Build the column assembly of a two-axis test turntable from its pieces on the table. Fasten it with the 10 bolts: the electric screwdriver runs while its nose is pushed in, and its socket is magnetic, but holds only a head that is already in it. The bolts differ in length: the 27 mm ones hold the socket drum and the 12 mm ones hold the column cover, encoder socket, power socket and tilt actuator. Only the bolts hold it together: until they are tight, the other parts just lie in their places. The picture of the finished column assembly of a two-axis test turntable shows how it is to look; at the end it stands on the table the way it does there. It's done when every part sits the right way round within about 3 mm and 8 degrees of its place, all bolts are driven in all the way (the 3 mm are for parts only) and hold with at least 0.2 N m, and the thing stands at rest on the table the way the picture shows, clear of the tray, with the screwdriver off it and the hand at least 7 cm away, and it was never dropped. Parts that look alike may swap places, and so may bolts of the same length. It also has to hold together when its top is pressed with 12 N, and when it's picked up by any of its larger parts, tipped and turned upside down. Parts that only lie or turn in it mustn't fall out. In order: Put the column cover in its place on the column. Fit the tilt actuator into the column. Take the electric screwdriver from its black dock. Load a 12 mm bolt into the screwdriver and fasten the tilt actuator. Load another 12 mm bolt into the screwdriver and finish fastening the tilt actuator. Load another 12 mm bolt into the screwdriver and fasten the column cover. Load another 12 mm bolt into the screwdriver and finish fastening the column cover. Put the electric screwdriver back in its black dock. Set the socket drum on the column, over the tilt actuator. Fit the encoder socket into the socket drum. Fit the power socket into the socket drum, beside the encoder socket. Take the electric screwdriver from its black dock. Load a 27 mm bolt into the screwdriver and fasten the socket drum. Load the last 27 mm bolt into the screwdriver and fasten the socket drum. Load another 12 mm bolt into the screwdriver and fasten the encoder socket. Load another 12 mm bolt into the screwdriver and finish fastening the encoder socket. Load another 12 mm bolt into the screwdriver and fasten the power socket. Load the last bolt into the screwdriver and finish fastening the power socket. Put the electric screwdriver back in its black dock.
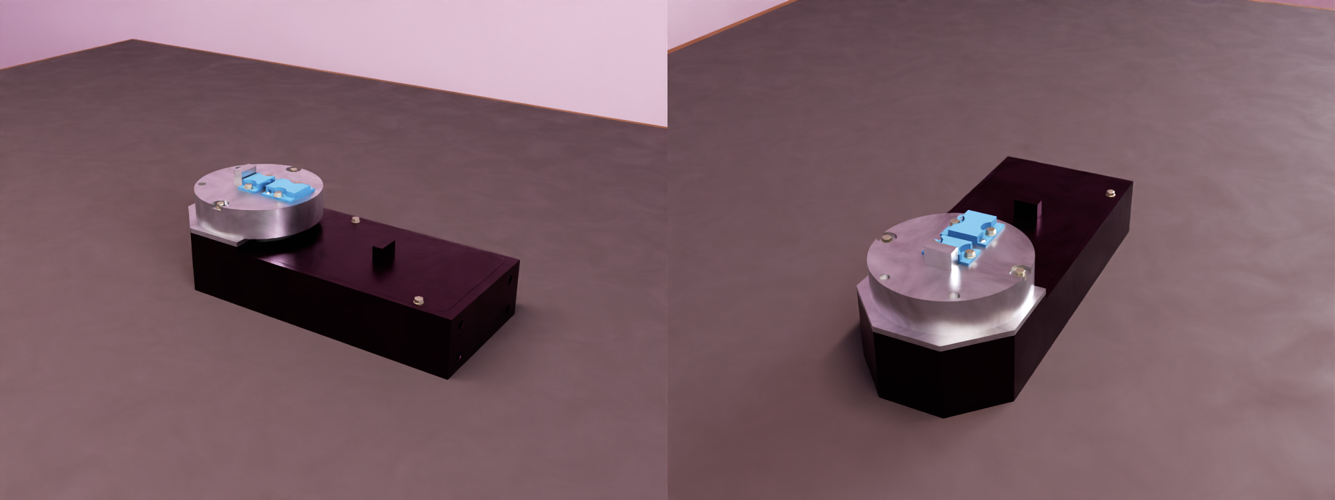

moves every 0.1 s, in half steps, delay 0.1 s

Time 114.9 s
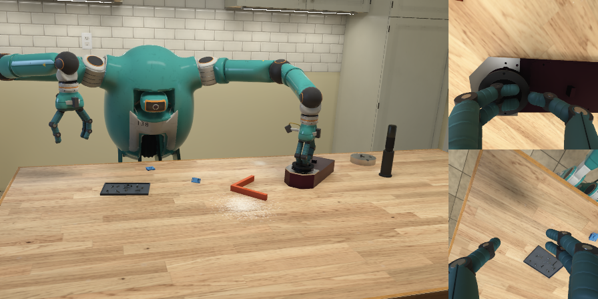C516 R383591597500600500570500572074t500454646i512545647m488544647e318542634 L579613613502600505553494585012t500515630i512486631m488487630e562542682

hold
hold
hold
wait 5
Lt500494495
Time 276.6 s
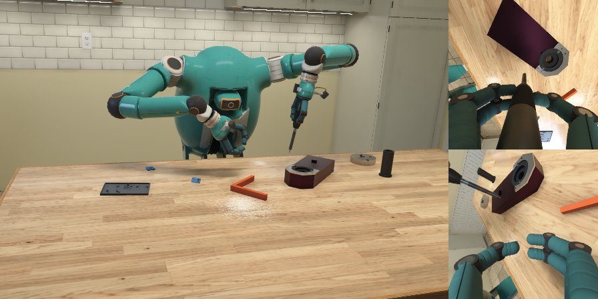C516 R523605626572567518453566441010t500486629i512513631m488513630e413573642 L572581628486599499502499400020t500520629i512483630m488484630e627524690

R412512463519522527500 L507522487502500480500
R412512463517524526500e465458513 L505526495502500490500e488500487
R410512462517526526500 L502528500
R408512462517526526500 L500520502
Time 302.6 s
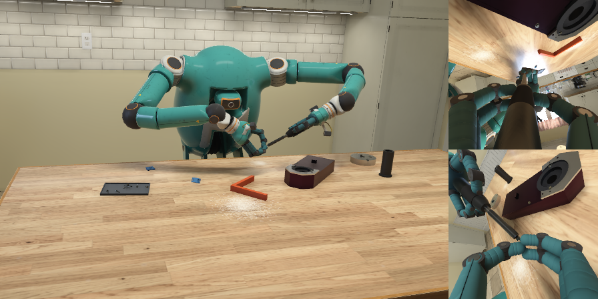C516 R545607634580557520472564428000t500495628i512504630m488505630e427582640 L569592640415548479505466406019t500520628i512483630m488484630e644545720

L490486498503500488500e498476491
Re500498498 L486480499507500479500
L482474496508498471500
L481470494513494470500
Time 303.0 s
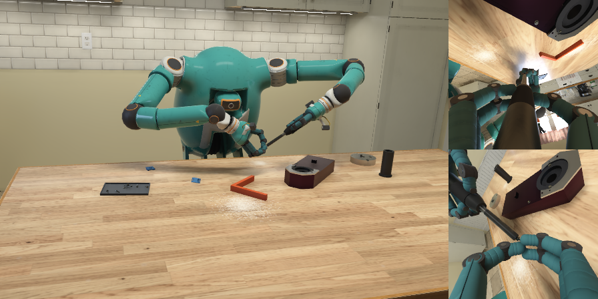C516 R545606634580557520473564428000t500495628i512504630m488505630e426583640 L567588640422559480501469405019t500520628i512483630m488484630e643541718

L480482496515496468500
L481478494501506465500i500513493
L480482496497512469500
L482486496505500477500
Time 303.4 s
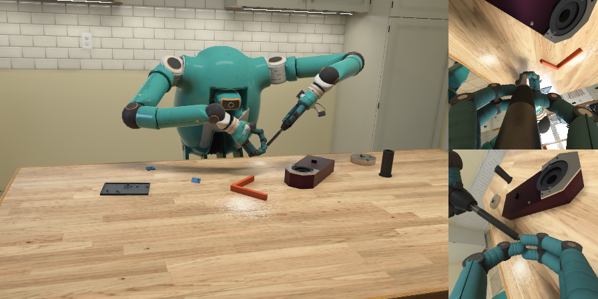C516 R545607634580557520472564428000t500495628i512504630m488505630e426582640 L563585638439577484493474404019t500520628i512483630m488484630e640533711

L488490497511488486500
L494496499508494493500
L500498500500502498500
L502496500
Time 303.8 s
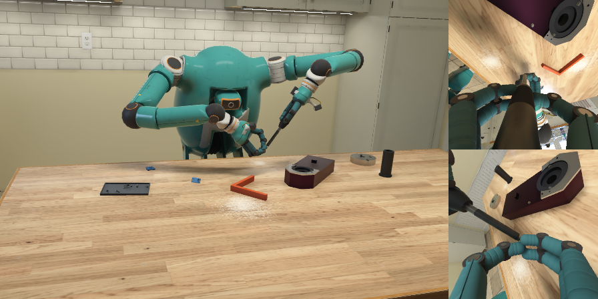C516 R545607634580557520472564428000t500495628i512504630m488505630e426582640 L561583638447583486494480402019t500520628i512483630m488485630e637530706

L503494503
L505490503
L510484502
L514480503
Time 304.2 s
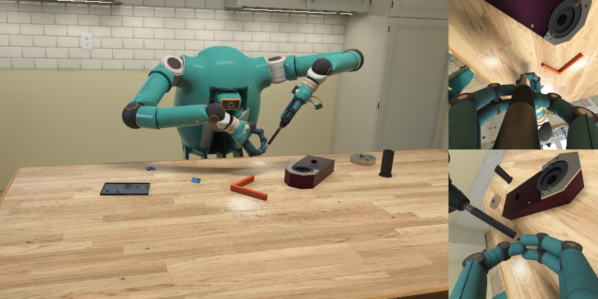C516 R545607634580557520472564428000t500495628i512504630m488505630e426582640 L562582638446583486493479402019t500520628i512483630m488485630e638530706

L513480505
R500502502 L507488504
hold
hold
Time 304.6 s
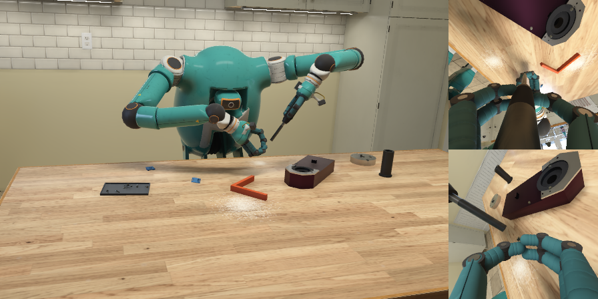C516 R545607634580557520472564428000t500495628i512504630m488505630e426582640 L564579639446583486493479402019t500520628i512483630m488485630e638529709

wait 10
Lt500487494
hold
hold
hold
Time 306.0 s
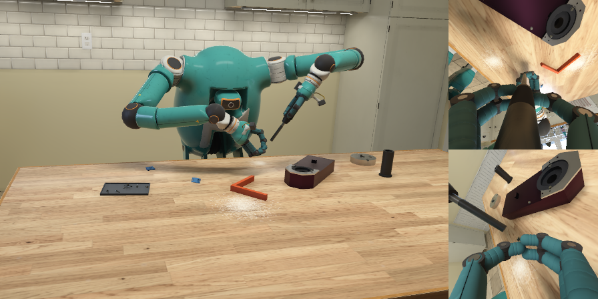C516 R545607634580557520472564428000t500495628i512504630m488505630e426582640 L564579639446583486493479402019t500520629i512483630m488485630e638529709

Lt500487493
hold
L504500501500498502500
L512506503502494511500
L521514507505490524500
L533522509510484539500
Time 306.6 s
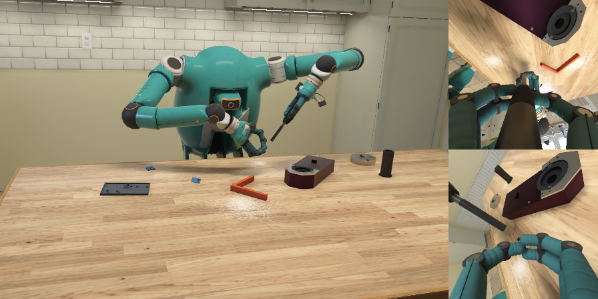C516 R545607634580557520472564428000t500495628i512504630m488505630e426582640 L565580639444581485496480402019t500520629i512483630m488485630e639530710

L541526511512478550500
L543530509513478552500
L539526508513482544500
L527518506511488533500
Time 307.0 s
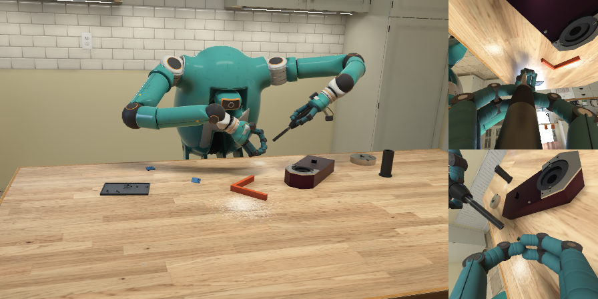C516 R545607634580557520472564428000t500495628i512504630m488505630e426582640 L573585641422560482515490402019t500520629i512483630m488485630e643536721

L515510505506494520500
L506504501502498509500
L502500500
hold
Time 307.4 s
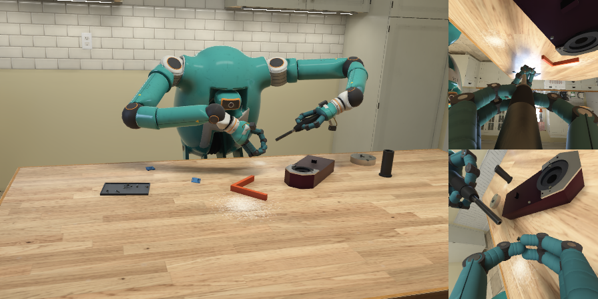C516 R545607634580557520472564428000t500495628i512504630m488505630e426582640 L577587642414547480522499403019t500520629i512483630m488485630e644539724

hold
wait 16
Li500514492
hold
hold
